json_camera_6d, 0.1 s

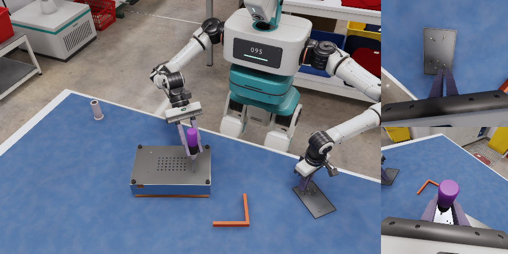R 12 86 1175, 28 96 2, -94 27 -21, 36. L 436 228 1272, 2 68 73, -82 43 -38, 8. Base. Camera 1111, -5 -71 -70
{"right": {"position": [0.012, 0.086, 1.175], "rotation": [0.211, -0.039, -0.977, -0.938, 0.274, -0.213], "gripper": 0.036}, "left": {"position": [0.436, 0.228, 1.272], "rotation": [0.572, 0.589, -0.570, -0.820, 0.431, -0.378], "gripper": 0.008}, "base": [0.000, 0.000, 0.000]}

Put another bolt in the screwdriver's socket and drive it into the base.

{"right": {"position": [0.012, 0.086, 1.175], "rotation": [0.211, -0.041, -0.977, -0.938, 0.273, -0.214], "gripper": 0.000}, "left": {"position": [0.435, 0.232, 1.276], "rotation": [0.565, 0.593, -0.573, -0.825, 0.426, -0.372], "gripper": 0.009}, "base": [0.000, 0.000, 0.000]}
